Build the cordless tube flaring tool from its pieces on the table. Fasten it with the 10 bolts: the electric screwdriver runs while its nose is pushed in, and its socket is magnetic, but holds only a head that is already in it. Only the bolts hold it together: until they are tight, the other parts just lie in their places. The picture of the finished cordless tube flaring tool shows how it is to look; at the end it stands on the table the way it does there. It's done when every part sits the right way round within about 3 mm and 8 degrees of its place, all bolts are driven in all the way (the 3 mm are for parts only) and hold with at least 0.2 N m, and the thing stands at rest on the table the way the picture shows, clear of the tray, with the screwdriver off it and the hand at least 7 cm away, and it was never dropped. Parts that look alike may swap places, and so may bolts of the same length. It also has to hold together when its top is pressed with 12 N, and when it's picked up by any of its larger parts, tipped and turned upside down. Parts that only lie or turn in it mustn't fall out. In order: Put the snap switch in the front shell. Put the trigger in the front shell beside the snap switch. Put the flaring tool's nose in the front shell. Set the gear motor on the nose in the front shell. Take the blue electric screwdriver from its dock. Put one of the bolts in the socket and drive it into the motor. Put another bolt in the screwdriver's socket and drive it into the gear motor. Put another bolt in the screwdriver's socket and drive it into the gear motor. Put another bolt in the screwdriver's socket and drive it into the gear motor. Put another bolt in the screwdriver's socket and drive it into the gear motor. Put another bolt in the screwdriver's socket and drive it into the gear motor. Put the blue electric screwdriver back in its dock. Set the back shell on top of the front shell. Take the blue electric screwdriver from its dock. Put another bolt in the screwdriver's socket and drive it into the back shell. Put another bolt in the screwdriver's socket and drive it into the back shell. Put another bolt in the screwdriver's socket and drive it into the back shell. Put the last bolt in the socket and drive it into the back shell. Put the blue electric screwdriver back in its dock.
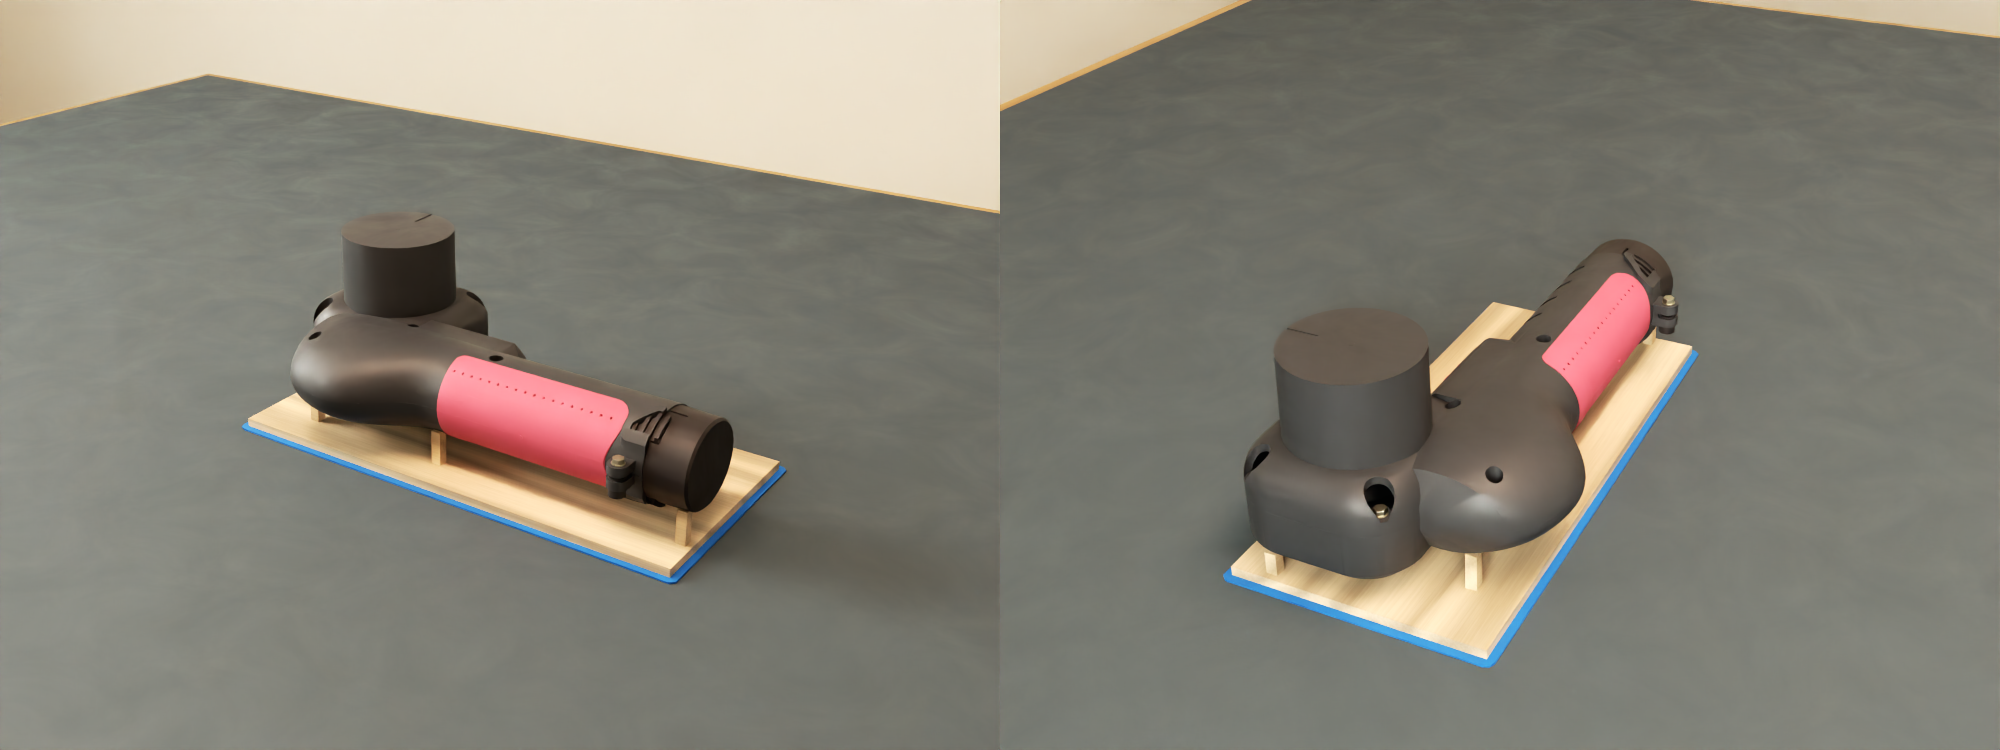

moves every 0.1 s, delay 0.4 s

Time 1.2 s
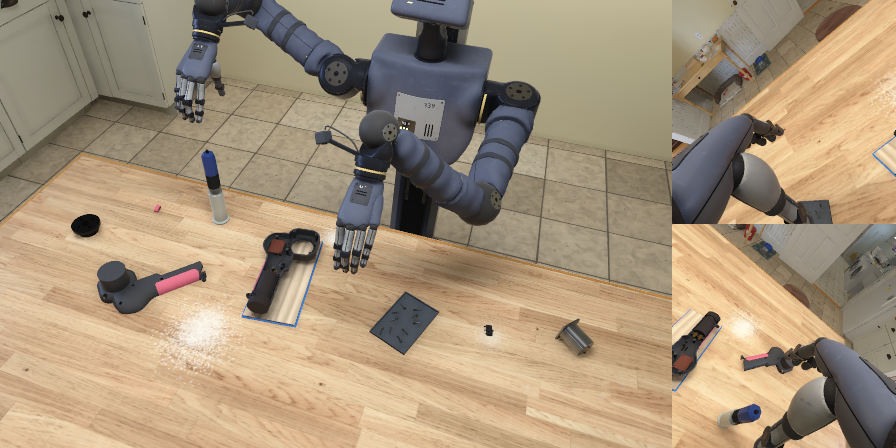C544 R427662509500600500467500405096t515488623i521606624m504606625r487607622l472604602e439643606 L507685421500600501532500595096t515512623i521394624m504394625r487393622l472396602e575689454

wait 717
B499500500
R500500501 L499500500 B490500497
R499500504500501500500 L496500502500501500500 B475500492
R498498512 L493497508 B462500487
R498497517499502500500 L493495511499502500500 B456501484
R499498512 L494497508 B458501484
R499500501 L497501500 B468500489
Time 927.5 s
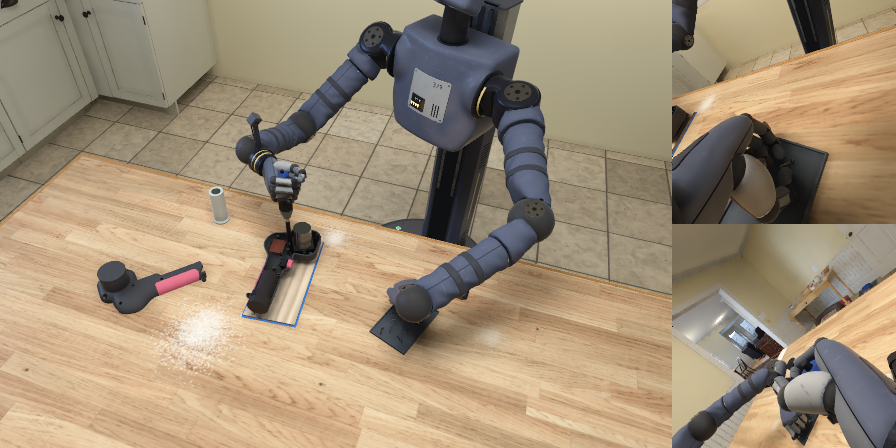C544 R485692473596501472472493404000t536565602i520539568m506537569r491532568l479529565e473725578 L547757433518598505514502401003t518466606i518439608m506456574r490460566l479461560e602692446

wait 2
R500501500 Lt499502502
R500504500 L500504501t499503502
R500506500 Lt500497501i500505500
R501507500m500507484
R501506500 L501504500t500496500i501505500
R500508499 Li501505500
R499508499 Li501505500
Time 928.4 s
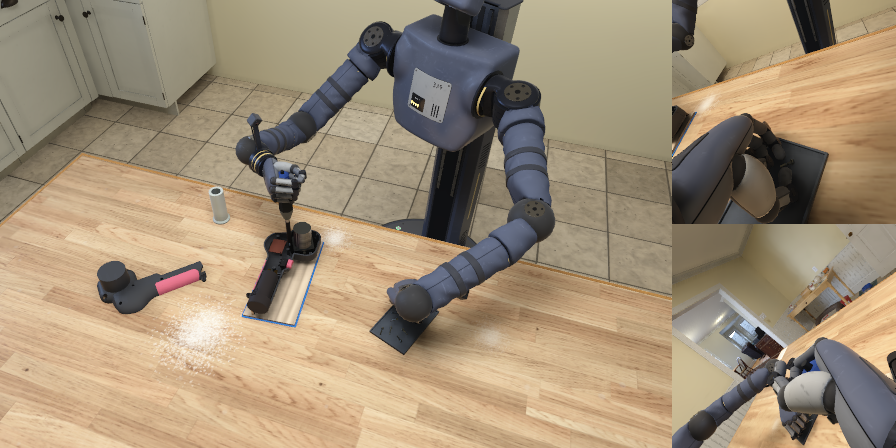C544 R485693473596501472472493404000t536565602i520539568m505537569r491532568l479529565e473726579 L547757433518598504514502401003t518466606i518439608m506456574r490460566l479461560e602692446

Lt500499501i500504500
Lt500498501
Lt500497501
R498506499 L500504500t500499500i500502499
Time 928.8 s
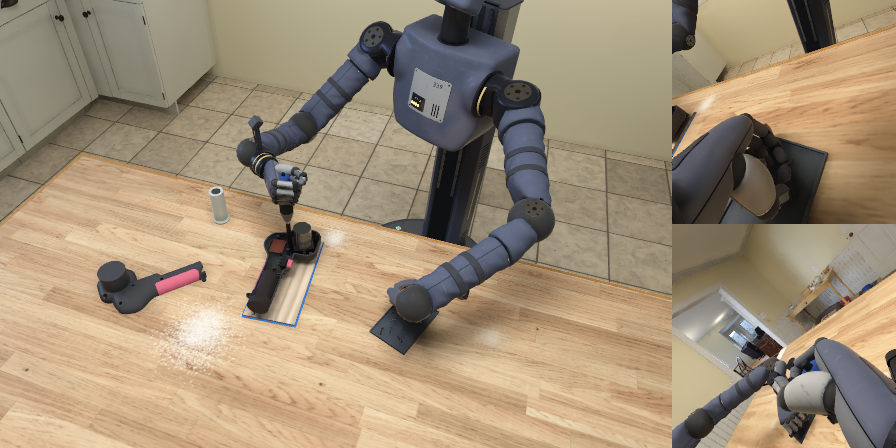C544 R486695473596502472472492404000t536565602i520539568m505537569r491532568l479529565e474727579 L547757433518598504514502401000t518462605i519446608m506456574r490460566l479461560e602692446

Rm500507483 Lt500498499i501504498m500500498r500500498l500500498
L500502500t500497498i501506497m500500497r500500497
L500497500t500496498m500500497l500500497
L500492500t501495498i501506497m500500497r500500497
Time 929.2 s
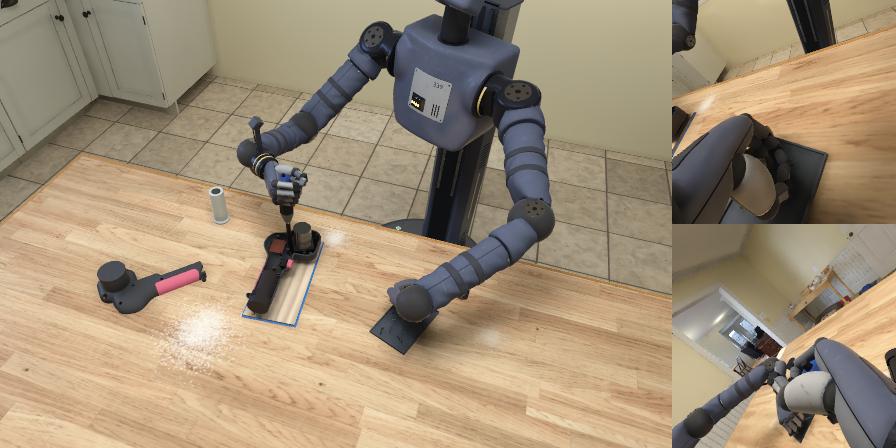C544 R486695473596502472472492404000t536565602i520539568m505537569r491532568l479529565e474727579 L547757433518598505514502401000t518461606i519448608m506456574r490460566l479461560e602692446

R499505500 L499487501t501493497i501507496m500500497l500499498
L499487501m500500497r500499498l500499498
L500490500t501492496i502508495m500500497r499499498
R498506500501500499500 L500494500l500500498
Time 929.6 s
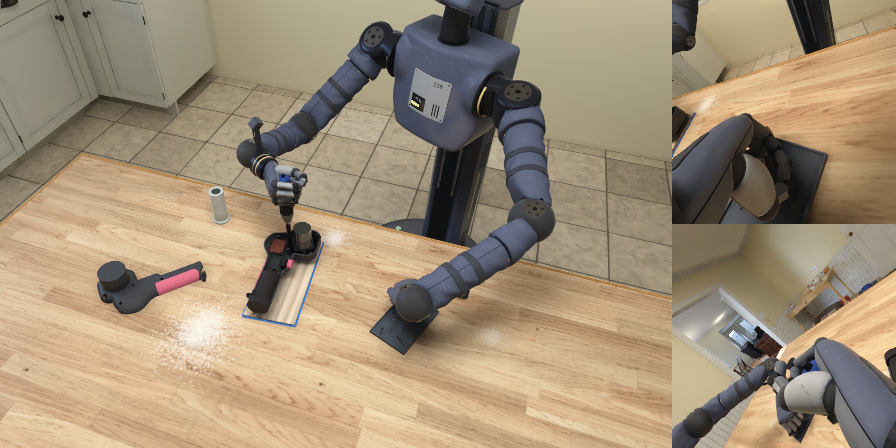C544 R485695473596502472472492404000t536565602i520539568m505537569r491532568l479529565e474727579 L547757433518598505514502401000t518461606i519449608m506456571r490460563l479461557e602692446

Ri500506485 Lt501491495i502509494r500499498
R499506499 Lm500499499r500499498l500499499
Lt501490494i502510493m500499498l501499499
R498506500m501507484 Lt501489494
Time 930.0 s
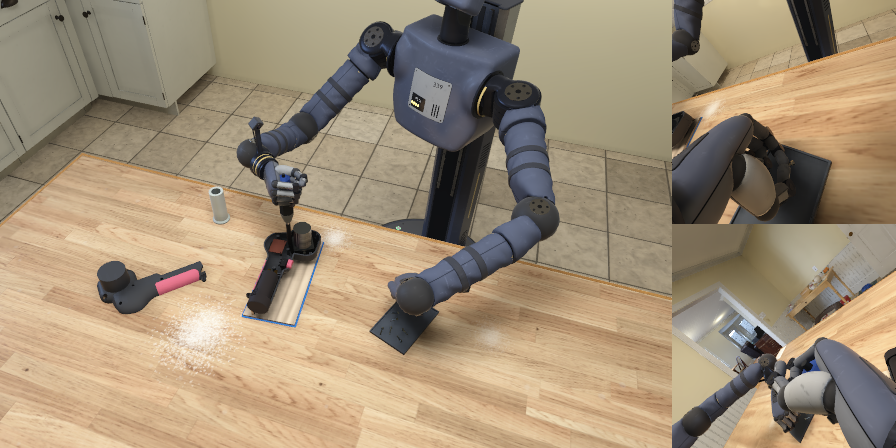C544 R486695473596502472472492404000t536565602i520539568m505537569r491532568l479529565e474727579 L547752434518598505514502401000t517461606i519449608m506456568r490459561l478460555e604690445

Li502511492r500500499l500500499
Lt502488493m500500499l500500499
Li502512491m500500499r500499498
Lt502487492l500499499
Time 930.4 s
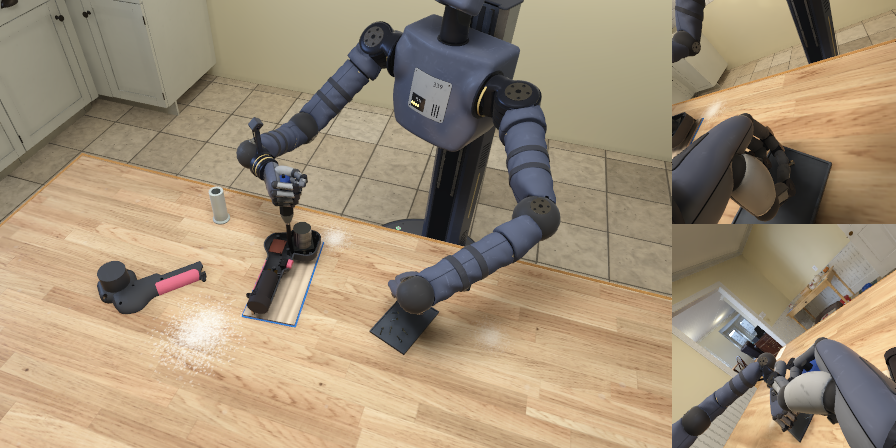C544 R486695473596502472473492404000t536565602i520539568m505537569r491532568l479529565e474727579 L547751434518598505514502401000t518461606i520449608m506455566r490458558l478459553e604690445

Rm500507484 Li502513491m500500499
Lm500500499
R499506500
Lr500500499
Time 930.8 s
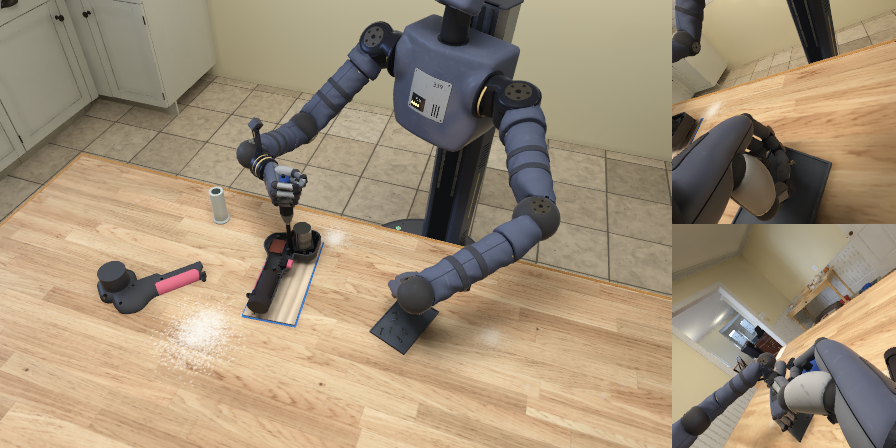C544 R485695473596502472473492404000t536565602i520539568m506537569r491532568l479529565e474727579 L547751434518598505514502401000t518461606i520449608m506455564r490457557l478459552e604690445

R499505499 Ll500500499
hold
R499506499m499507483
hold
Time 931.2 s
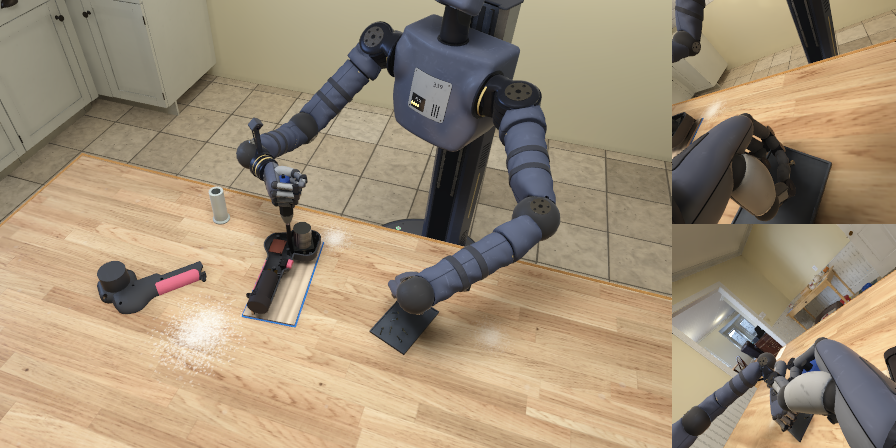C544 R485696473596502472473492404000t536565602i520539568m506537569r491532568l479529565e474727579 L547751434518598505514502401000t518461606i520449608m506455563r490457557l478458551e604690445

hold
hold
hold
hold
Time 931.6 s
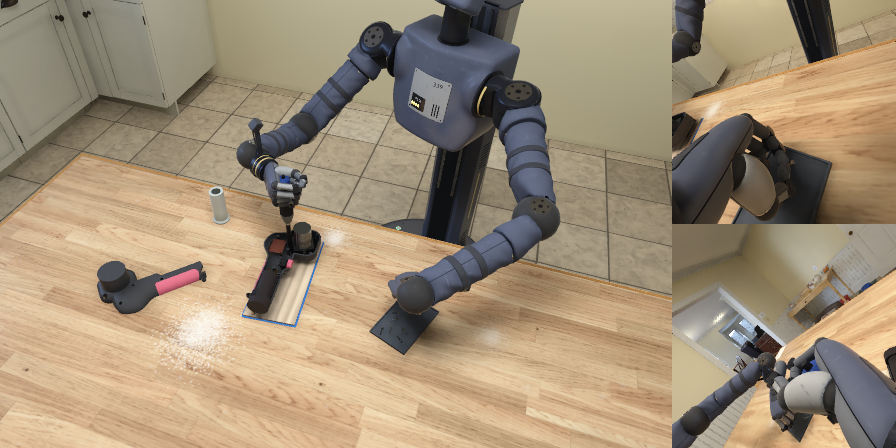C544 R486696473596502472473492404000t536565602i520539568m506537569r491532568l479529565e474727579 L547751434518598505514502401000t518461606i520449608m506455563r490457556l478458551e604690445

R499506500
hold
hold
R499505500m500507484
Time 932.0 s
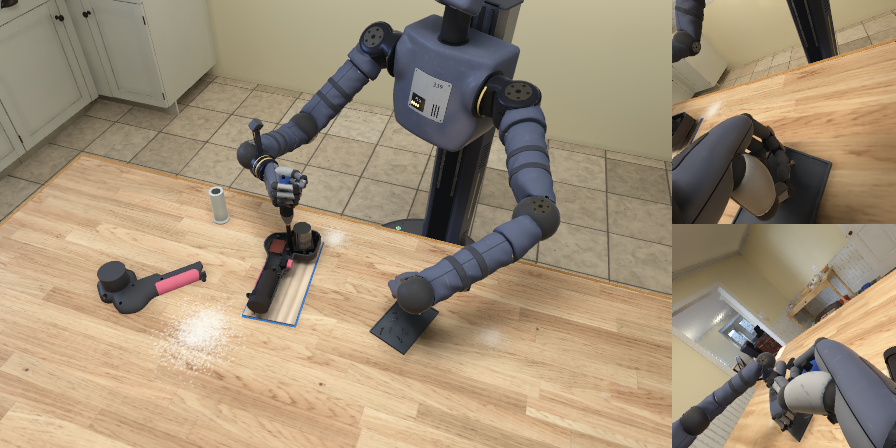C544 R486696473596502472472493404000t536565602i520539568m505537569r491532568l479529565e474727579 L547751434518598505514502401000t518461606i520449608m506455563r490457556l478458551e604690445

hold
hold
hold
hold
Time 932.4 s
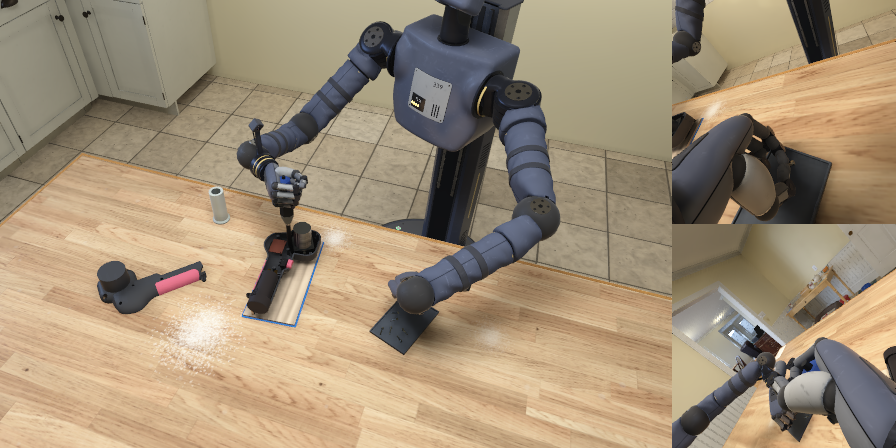C544 R486696473596502472473492404000t536565602i520539568m505537569r491532568l479529565e474727579 L547751434518598505514502401000t518461606i520449608m506455563r490457556l478458551e604690445

R499506500
hold
R498505500
hold
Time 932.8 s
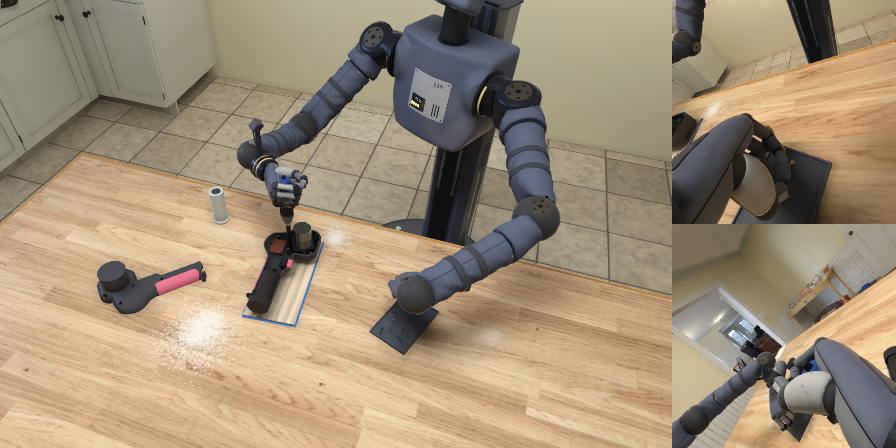C544 R486696473596502472473492404000t536565602i520539568m505537569r491532568l479529565e474727579 L547751434518598505514502401000t518461606i520449608m506455563r490457556l478458551e604690445

hold
hold
hold
hold
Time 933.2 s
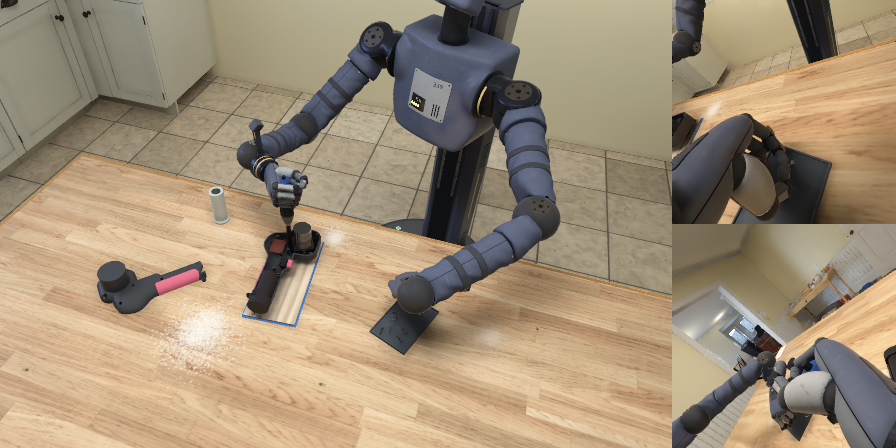C544 R486696473596503473473492404000t536565602i520539568m505537569r491532568l479529565e474727579 L547751434518598505514502401000t518461606i520449608m506455563r490457556l478458551e604690445

hold
hold
hold
Rm501507483
hold
hold
hold
hold
hold
Rm500507484
hold
Ri499507485
hold
hold
hold
Rm499507483
Rl500511484 Lt503486492
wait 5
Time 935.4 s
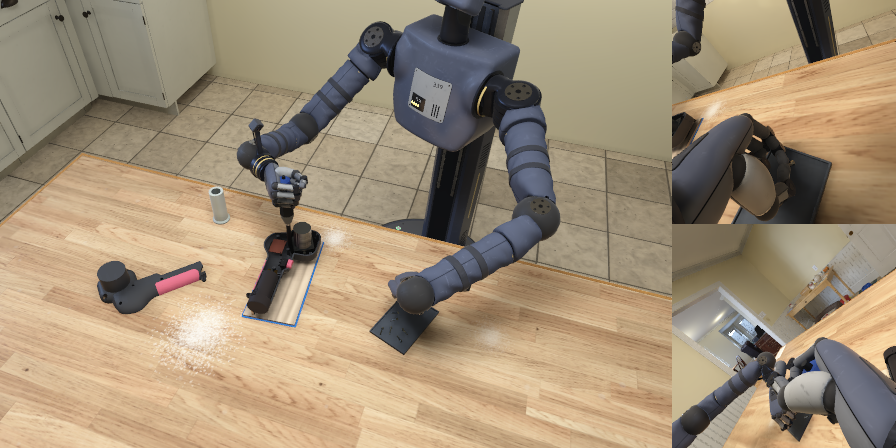C544 R486696473596502472473492404000t536565602i520539568m505537569r491532568l479529565e474727579 L547751434518598505514502401000t518461606i520449608m506455563r490457556l478458551e604690445

Ri500506485
hold
Rm500507484
R498503500 L498499500500498499500
R498498500l499511484 L495496501500493498500
R498492500 L492494503500486497500e503495498
R498487500 L490492505500479495500
R499480501 L488488507499473494500
R501479501 L486484509499468493500
R501483500e493491499 L484484510501466492500
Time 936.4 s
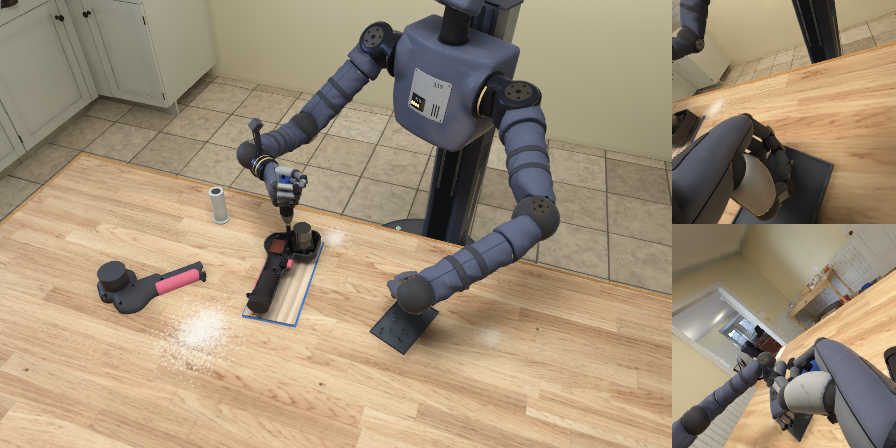C544 R485695473596502472473493404000t536565602i520539568m505537569r491532568l479529565e474727578 L546750434520598506521502402000t518461606i520449608m506455563r490457556l478458551e604689445

R500483500 L483485509502465492500
R498482499 L482486508502464493500e517491499
R498480499500501500500m501507483 L484486509503464493500
R494482495502503497500 L486485510505464493500
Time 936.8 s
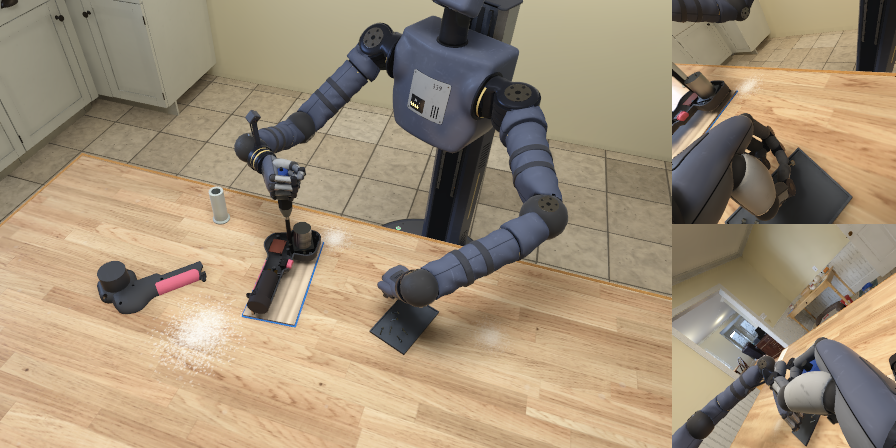C544 R485689473596501472472493404000t536565602i520539568m505537569r491532568l479529565e472725578 L541745437525596514555498416000t518461606i520449608m506455563r490457556l478458551e608688444

R486485489505507492500 L485485509506464494500
R480488483507512487500 L484485508506464495500e517489501
R476490479509515484500 L485485508507464496500
R474491478510516483500 L486485509508464497500
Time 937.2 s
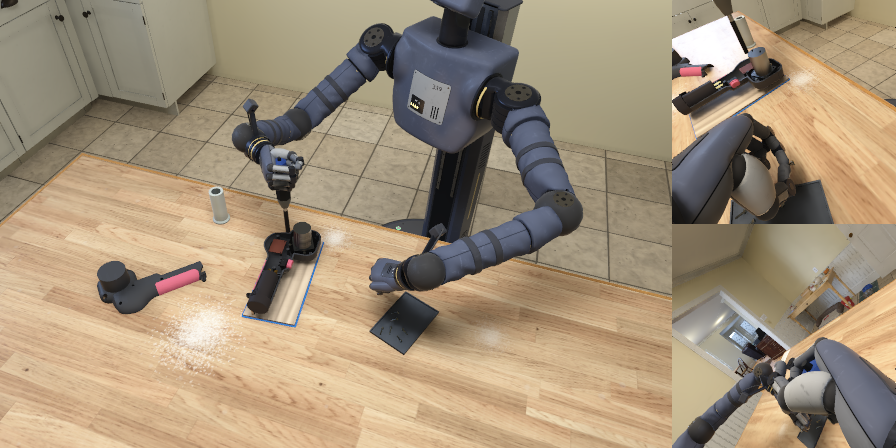C544 R484680472596500471471494404000t536565602i520539568m506537569r491532568l479529565e469720576 L533738442523591533592490462000t518461606i520449608m506455563r490457556l478458551e617684444

R473491477511516482500e491485500 L485486510508464498500
R473490477511516482500m500507484 L485486510508465499500
R472490477511517482500 L487486511508465500500
R473490477510517482500 L488487511508466501500
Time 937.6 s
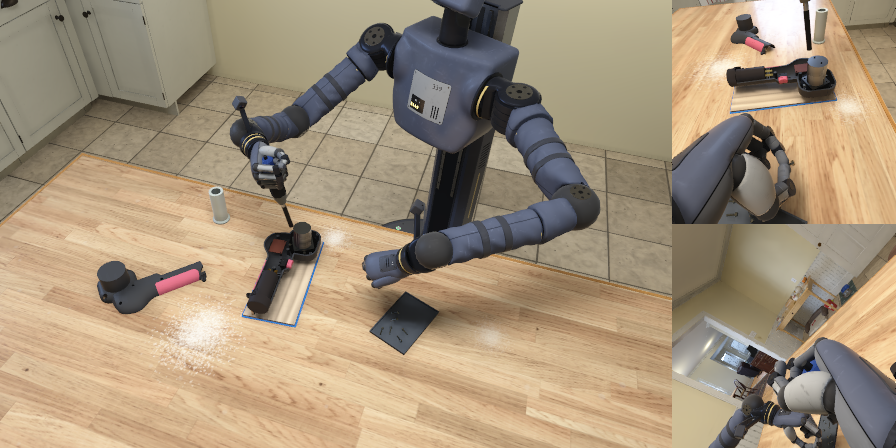C544 R474675464587485454455513412000t536565602i520539568m506537569r491532568l479529565e467717575 L525731446506586551598484514000t518461606i520449608m506455563r490457556l478458551e624680445

R474489478510515483500 L488486511508466502500
R475489479510515483500e494472488 L487486511508467502500e498490500
R475490481510514484500 L488487511507468503500
R477492484509513486500 L489487510506469504500
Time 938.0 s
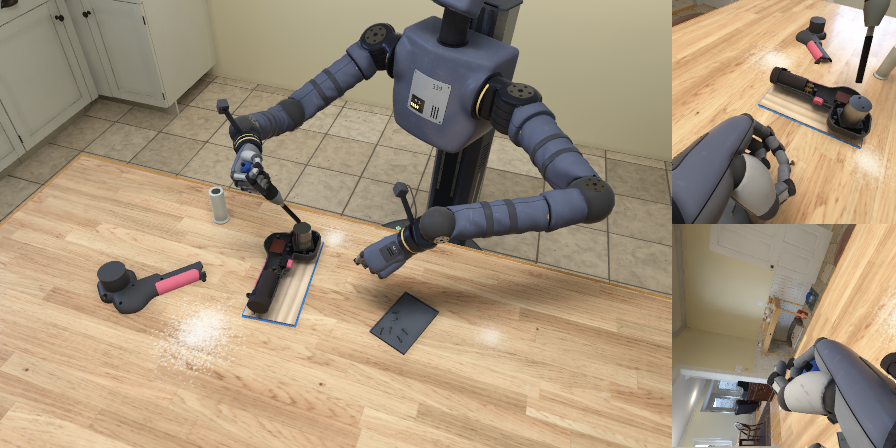C544 R463671454570473434444537426000t536565602i520539568m506537569r491532568l479529565e464711573 L519726450482580557581479555000t518461606i520449608m506455563r490457556l478458551e628677446

R481493486507511488500 L490488509505473504500
R486493487506509491500m499507483 L492490507505479503500
R491495490505506494500 L494493504504485502500
R494497494504504496500 L497496502502491501500
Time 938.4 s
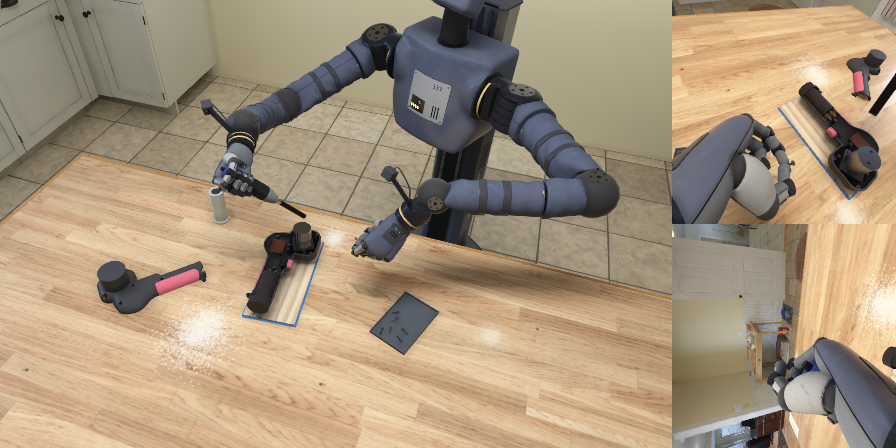C544 R450666443544468416443562447000t536565602i520539568m506537569r491532568l479529565e463698566 L511719455449572547542473587000t518461606i520449608m506455563r490457556l478458551e626673445

R498498498502502497500
R500498500 L500499501500499500500
hold
hold
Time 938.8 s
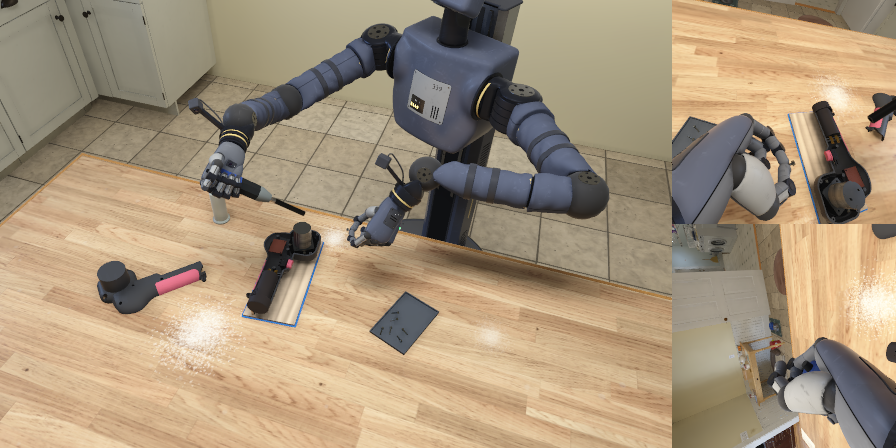C544 R444665437530470410446572458000t536565602i520539568m505537569r491532568l479529565e464693561 L508715457434567534517469593000t518461606i520449608m506455563r490457556l478458551e621673444

R500499500501500499500
Rm500507484
hold
hold
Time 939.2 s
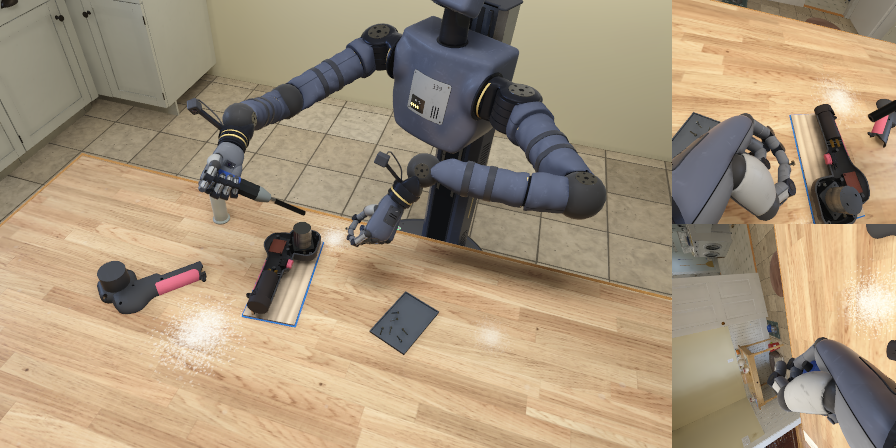C544 R443664437529470409446573459000t536565602i520539568m505537569r491532568l479529565e465693561 L507715457433567533515469594000t518461606i520449608m506455563r490457556l478458551e621673444

hold
hold
hold
Lt502487491
hold
Li502512491
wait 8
Rm501507483
Ri501506485
hold
hold
hold
hold
Ri500506486m500507484
hold
hold
hold
Rm499507483
Ri499507486
hold
hold
hold
hold
hold
hold
hold
Rm500507484
R504499502499499499500i500506485
R511500504496497499500
R519502506491494499500e500518509
R526505508486491500500
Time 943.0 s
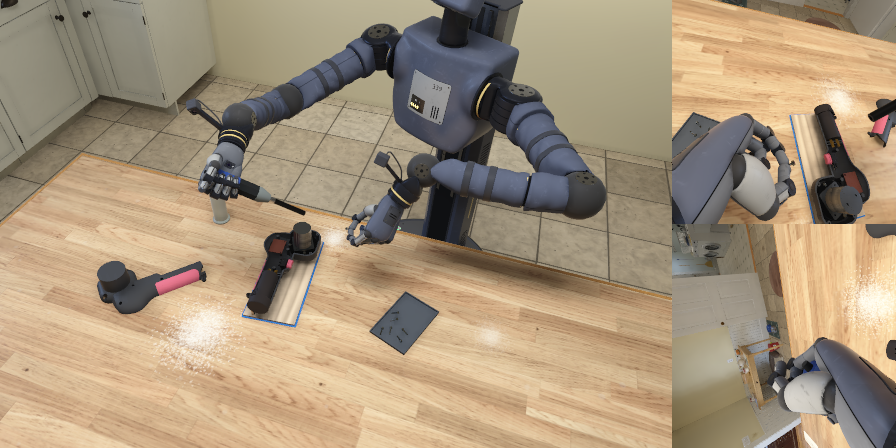C544 R443664437529470409447574459000t536565602i520539568m505537569r491532568l479529565e465693561 L507715457433567533515469594000t518461606i520449608m506455563r490457556l478458551e621673444

R531506509484490500500
R533506509483490499500
R529506508485492499500
R522507506491495500500
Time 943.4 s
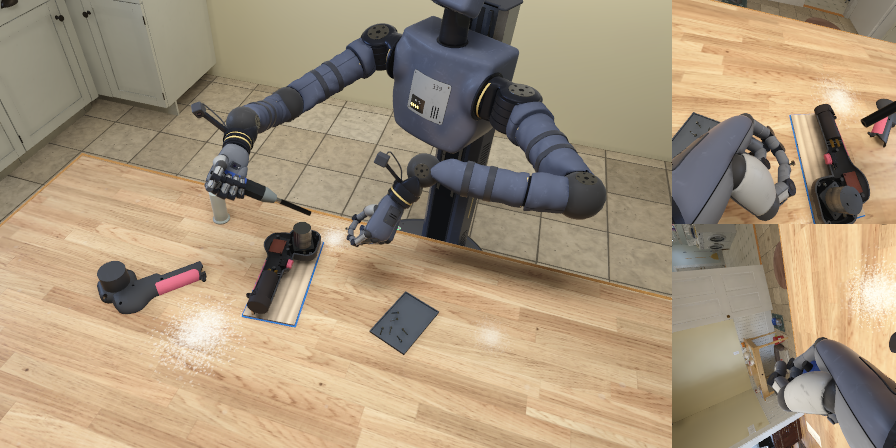C544 R448665438533463413449571451000t536565602i520539568m505537569r491532568l479529565e465697563 L507715457433567533515469594000t518461606i520449608m506455563r490457556l478458551e621673444

R516507504496497500500r500507479
R513506502
R509504501
hold
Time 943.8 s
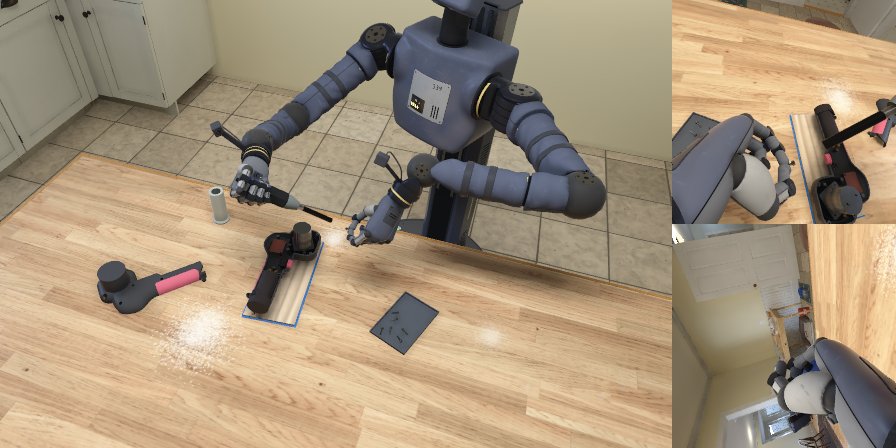C544 R462668443544442431458555428000t536565602i520539568m505537569r491532568l479529565e470714566 L508715457433567533515469594000t518461606i520449608m506455563r490457556l478458551e621673444

R500499500500500500500
hold
hold
hold
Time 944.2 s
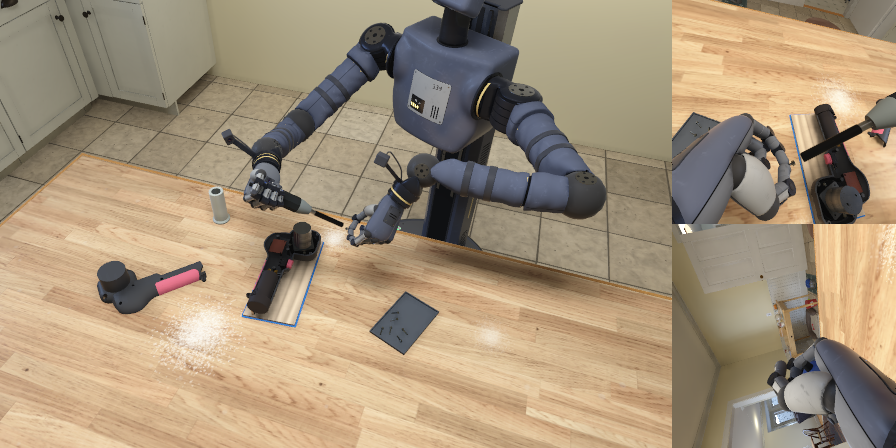C544 R467670444545441433460553426000t536565602i520539568m505537569r491532568l479529565e472716567 L507715457433567533515469594000t518461606i520449608m506455563r490457556l478458551e621673444

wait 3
Rm501507484
hold
Ri501506485r499507479
hold
hold
Rm500507484
Ri500506486
hold
hold
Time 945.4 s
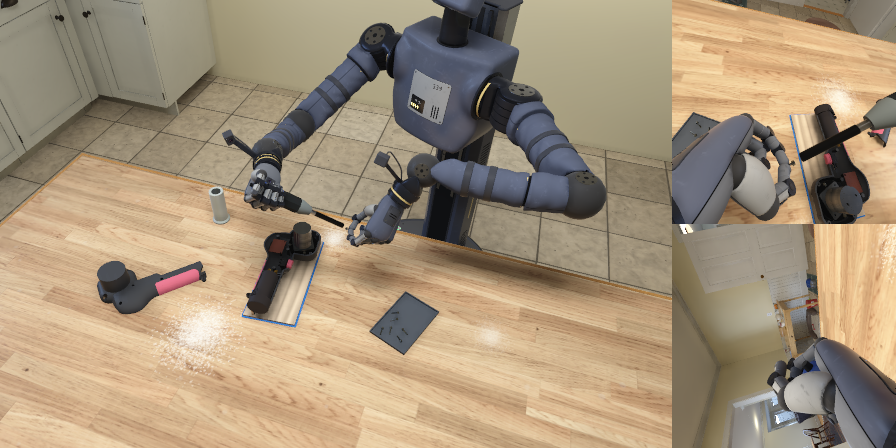C544 R467670444545440434460553425000t536565602i520539568m505537569r491532568l479529565e472717567 L507715457433567533515469594000t518461606i520449608m506455563r490457556l478458551e621673444

hold
Rm499507483 Lt502486491
hold
Ri499506486
hold
Rl500511484
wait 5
Rm500507484
hold
hold
L500498500
L499496500
Ri500506485 L499494500
Rt498507496l499511485 L498495500
L497497500i502512492
L497498501
L497498501
L497499499t503486490
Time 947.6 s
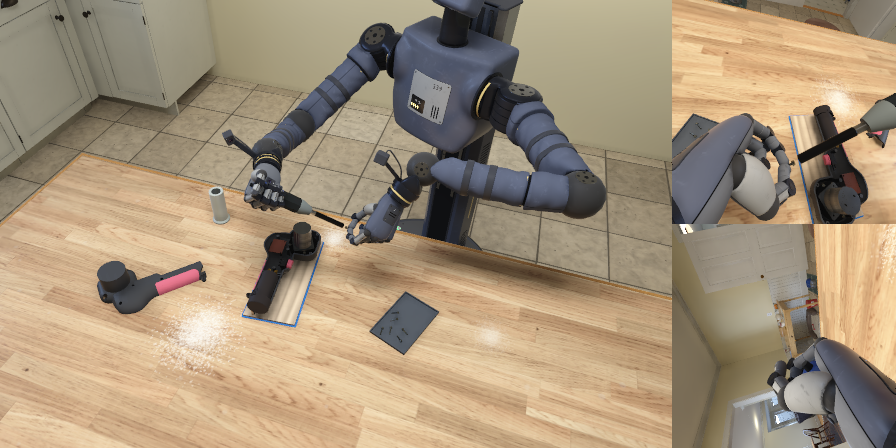C544 R467670444545440434460553425000t536565602i520539568m505537569r491532568l479529565e472717567 L507713457433567533515469594000t518461606i520449608m506455563r490457556l478458551e620672444

L499500499499499500500
L501500500497498500500
L501500501499499500500
L501500501506504500500
